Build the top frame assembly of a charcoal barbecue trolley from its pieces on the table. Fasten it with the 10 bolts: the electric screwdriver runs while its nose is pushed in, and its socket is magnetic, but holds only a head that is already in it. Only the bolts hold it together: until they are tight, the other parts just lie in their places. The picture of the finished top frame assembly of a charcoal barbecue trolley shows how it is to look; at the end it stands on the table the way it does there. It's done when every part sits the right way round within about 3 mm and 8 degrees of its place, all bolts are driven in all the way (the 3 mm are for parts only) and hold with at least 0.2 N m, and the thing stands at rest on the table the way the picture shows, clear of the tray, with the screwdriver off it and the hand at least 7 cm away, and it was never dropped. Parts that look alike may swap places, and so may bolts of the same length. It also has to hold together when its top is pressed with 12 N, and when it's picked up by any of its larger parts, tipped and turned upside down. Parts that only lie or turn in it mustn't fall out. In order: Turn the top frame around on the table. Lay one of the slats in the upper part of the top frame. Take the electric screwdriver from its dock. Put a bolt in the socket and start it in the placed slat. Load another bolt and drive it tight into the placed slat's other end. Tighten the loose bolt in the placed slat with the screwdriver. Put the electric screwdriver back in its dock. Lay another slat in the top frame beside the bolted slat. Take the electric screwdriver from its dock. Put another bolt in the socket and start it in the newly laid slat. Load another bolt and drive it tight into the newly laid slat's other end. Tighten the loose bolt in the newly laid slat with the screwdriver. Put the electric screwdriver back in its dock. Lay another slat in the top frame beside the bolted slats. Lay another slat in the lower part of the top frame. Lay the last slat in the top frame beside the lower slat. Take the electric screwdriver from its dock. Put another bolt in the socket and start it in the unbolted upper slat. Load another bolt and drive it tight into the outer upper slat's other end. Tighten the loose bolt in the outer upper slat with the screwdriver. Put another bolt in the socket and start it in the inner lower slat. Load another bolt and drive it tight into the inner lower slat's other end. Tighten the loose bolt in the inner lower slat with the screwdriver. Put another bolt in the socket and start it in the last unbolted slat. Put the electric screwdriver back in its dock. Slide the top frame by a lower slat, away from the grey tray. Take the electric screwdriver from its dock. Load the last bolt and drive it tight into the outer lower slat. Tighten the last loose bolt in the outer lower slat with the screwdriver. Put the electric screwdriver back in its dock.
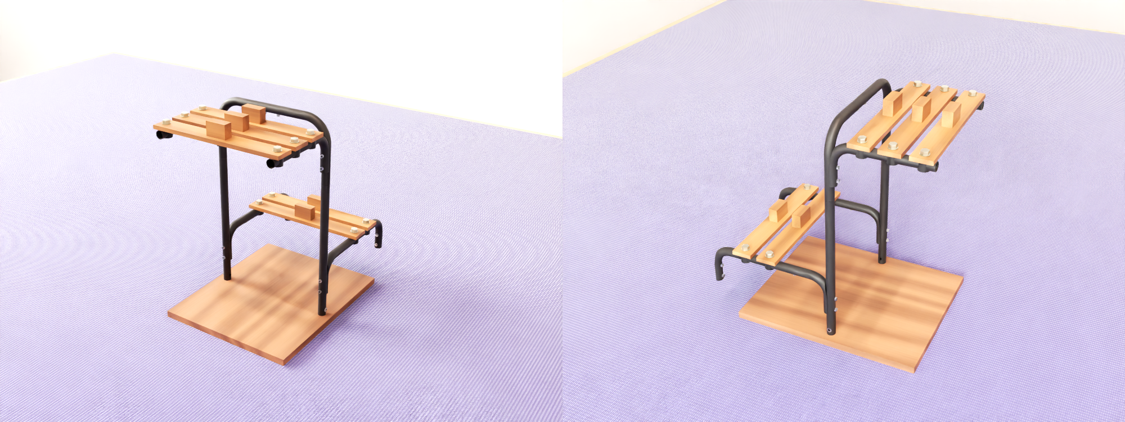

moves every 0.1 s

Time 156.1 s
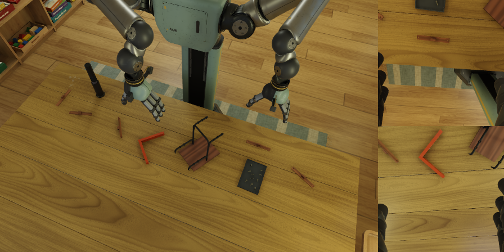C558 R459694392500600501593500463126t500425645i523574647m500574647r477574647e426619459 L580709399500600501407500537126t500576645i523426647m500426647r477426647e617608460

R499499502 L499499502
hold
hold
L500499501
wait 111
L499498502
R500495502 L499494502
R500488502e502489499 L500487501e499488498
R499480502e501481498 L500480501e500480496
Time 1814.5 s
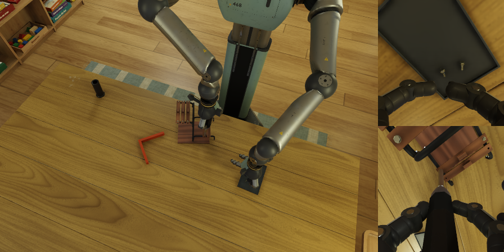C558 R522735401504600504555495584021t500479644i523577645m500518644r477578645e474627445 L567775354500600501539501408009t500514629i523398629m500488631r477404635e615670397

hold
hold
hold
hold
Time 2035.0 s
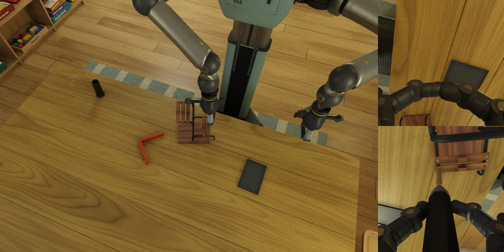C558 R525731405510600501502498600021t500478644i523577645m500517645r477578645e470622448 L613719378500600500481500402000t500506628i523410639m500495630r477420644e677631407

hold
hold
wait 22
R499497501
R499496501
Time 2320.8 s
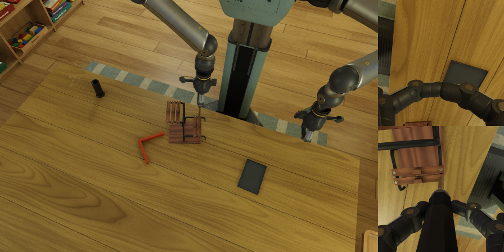C558 R515732431496600500503500600021t500479644i523578645m500517645r477577645e464614452 L613719377500600500481500402000t500507628i523412641m500496630r477420644e677630407

hold
hold
R500499502
R500501502
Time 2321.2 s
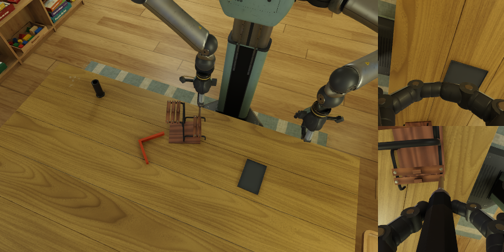C558 R515732431496600500503500600021t500479644i523578645m500517645r477577645e464614452 L613719377500600500481500402000t500507628i523412641m500496630r477420644e677630407

hold
hold
hold
hold
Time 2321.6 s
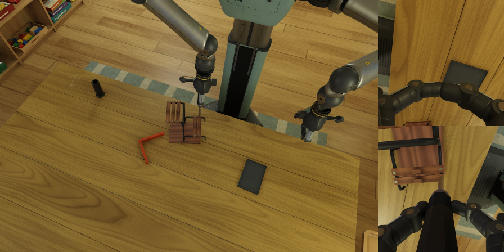C558 R515732431496600500503501600021t500479644i523578645m500517645r477577645e464615452 L613719377500600500481500402000t500507628i523412641m500496630r477420644e677630407

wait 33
R500497501
hold
R500497501
hold
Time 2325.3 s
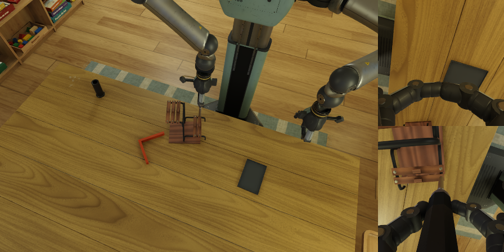C558 R516732431496600500503500600021t500479644i523578645m500517645r477577645e464614452 L613719377500600500481500402000t500507628i523412641m500496630r477420644e677630407

R499500501e503499499
R499502501
hold
hold
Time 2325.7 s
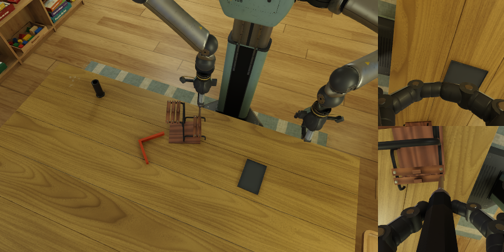C558 R515732431495600500503501600021t500479644i523578645m500517645r477577645e465614452 L613719377500600500481500402000t500507628i523412641m500496630r477420644e677631407

hold
hold
hold
hold
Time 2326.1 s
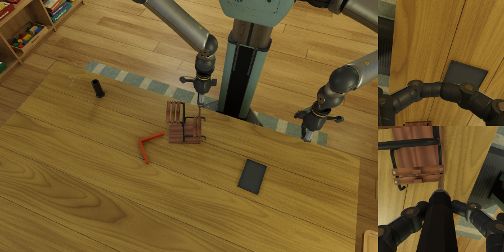C558 R515732431496600500503500600021t500479644i523578645m500517645r477577645e465614452 L613719377500600500481500402000t500507628i523412641m500496630r477420644e677631407

hold
hold
hold
hold
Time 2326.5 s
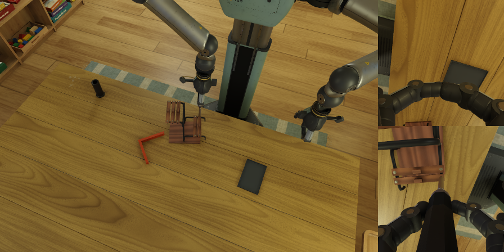C558 R515732431495600500503500600021t500479644i523578645m500517645r477577645e465614452 L613719377500600500481500402000t500507628i523412641m500496630r477420644e677631407

hold
hold
hold
hold
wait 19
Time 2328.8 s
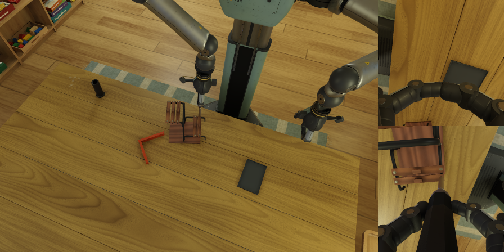C558 R515732431495600500503500600021t500479644i523578645m500517645r477577645e465614452 L613719377500600500481500402000t500507628i523412641m500496630r477420644e677631407

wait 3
R500499501
R500497501
hold
R500497501
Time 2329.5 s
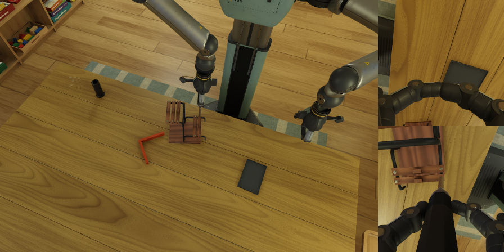C558 R516732431496600500503500600021t500479644i523578645m500517645r477577645e465614452 L613719377500600500481500402000t500507628i523412641m500496630r477420644e677631407

R500499501
R500501501
R499501501
hold
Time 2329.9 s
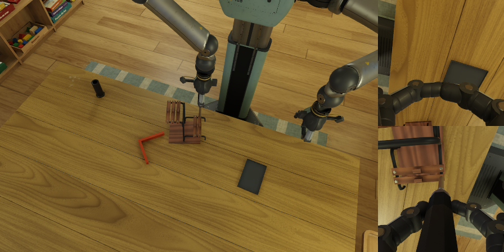C558 R516732431496600500503500600021t500479644i523578645m500517645r477577645e465614452 L613719377500600500481500402000t500507627i523412641m500496630r477420644e677631407

hold
hold
hold
hold
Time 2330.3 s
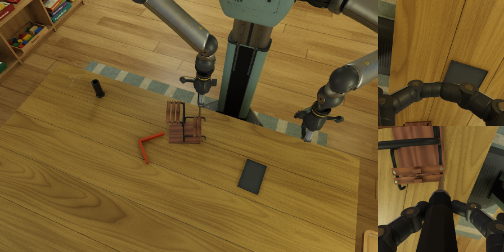C558 R516732431496600500503500600021t500479644i523578645m500517645r477577645e465614452 L613719377500600500481500402000t500507627i523412641m500496630r477420644e677631407

hold
hold
hold
hold
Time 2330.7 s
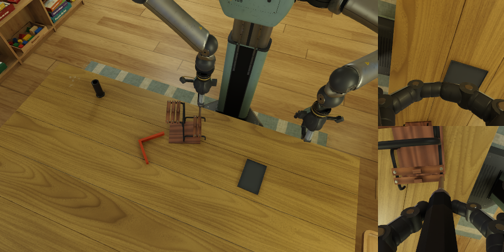C558 R516732431496600500503500600021t500479644i523578645m500517645r477577645e465614452 L613719377500600500481500402000t500507627i523412641m500496630r477420644e677631407

hold
hold
hold
hold
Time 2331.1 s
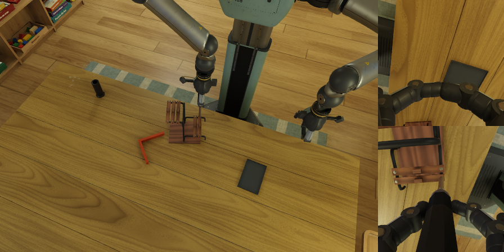C558 R516732431496600500503500600021t500479644i523578645m500517645r477577645e465614452 L613719377500600500481500402000t500507628i523412641m500496630r477420644e677631407

hold
hold
hold
hold
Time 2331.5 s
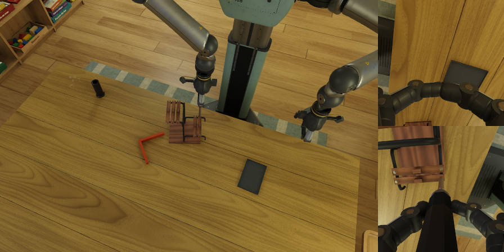C558 R516732431496600500503500600021t500479644i523578645m500517645r477577645e465614452 L613719377500600500481500402000t500507628i523412641m500496630r477420644e677631407

hold
hold
hold
hold
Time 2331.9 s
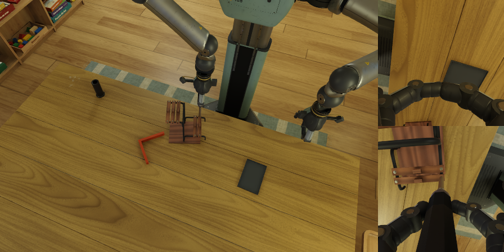C558 R516732431496600500503500600021t500479644i523578645m500517645r477577645e465614452 L613719377500600500481500402000t500507628i523412641m500496630r477420644e677631407

hold
hold
hold
hold
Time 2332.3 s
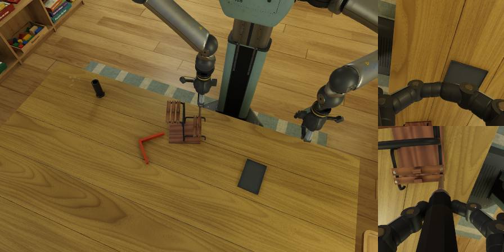C558 R516732431496600500503500600021t500479644i523578645m500517645r477577645e465614452 L613719377500600500481500402000t500507628i523412641m500496630r477420644e677631407

hold
hold
hold
hold
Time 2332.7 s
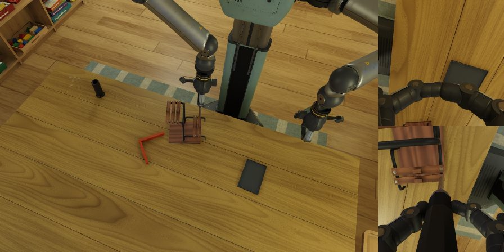C558 R516732431496600500503500600021t500479644i523578645m500517645r477577645e465614452 L613719377500600500481500402000t500507628i523412641m500496630r477420644e677631407

hold
hold
hold
hold
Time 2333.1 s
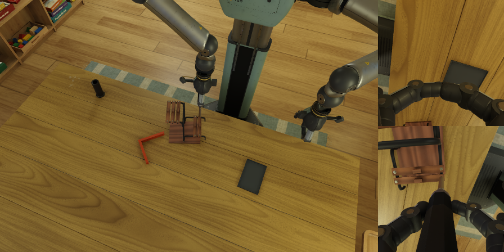C558 R516732431496600500503500600021t500479644i523578645m500517645r477577645e465614452 L613719377500600500481500402000t500507628i523412641m500496630r477420644e677631407

hold
hold
hold
hold
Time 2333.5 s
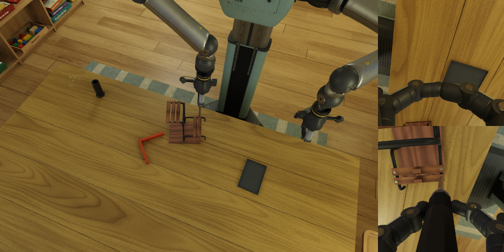C558 R516732431496600500503500600021t500479644i523578645m500517645r477577645e465614452 L613719377500600500481500402000t500507628i523412641m500496630r477420644e677631407

R500498502
R500497502
R499497502
R499498502
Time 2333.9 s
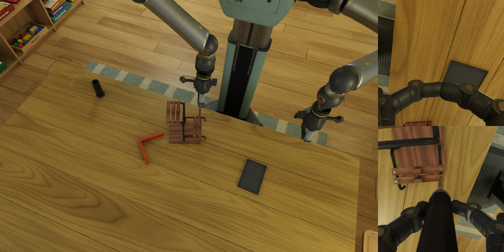C558 R516732431496600500503500600021t500479644i523578645m500517645r477577645e465614452 L613719377500600500481500402000t500507628i523412641m500496630r477420644e677631407

R499500502
R500501502
hold
hold
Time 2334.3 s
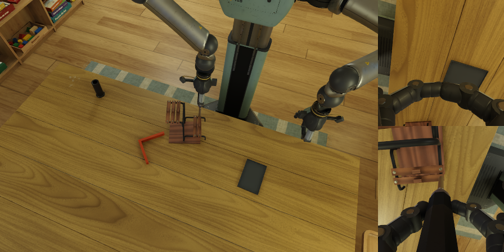C558 R515732431496600500503501600021t500479644i523578645m500517645r477577645e465614452 L613719377500600500481500402000t500507628i523412641m500496630r477420644e677631407

hold
hold
hold
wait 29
R500497501
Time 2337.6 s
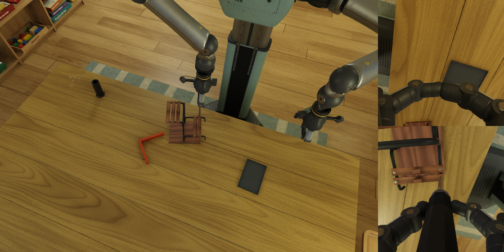C558 R516732431495600500503501600021t500479644i523578645m500517645r477577645e465614452 L613719377500600500481500402000t500507628i523412641m500496630r477420644e677631407

R500492501
R500489502
R500487503
R499488503500499499500t500520492
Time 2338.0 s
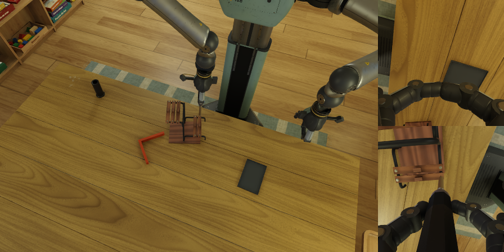C558 R516729431496600500503501600021t500479644i523578645m500517645r477577645e464612453 L613719377500600500481500402000t500507628i523412641m500496630r477420644e677631407

R499492502
R500496501
R501499501
R501500501
